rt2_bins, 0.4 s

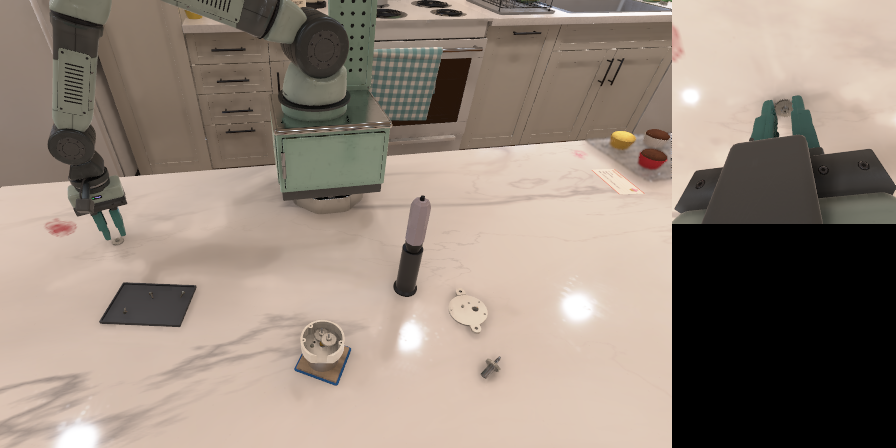R 109 -504 27, 0 0 -100, -31 95 0, 20. Camera 847 -150 596, -76 16 -63, 19 98 2

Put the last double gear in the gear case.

0 128 128 120 128 128 128 202
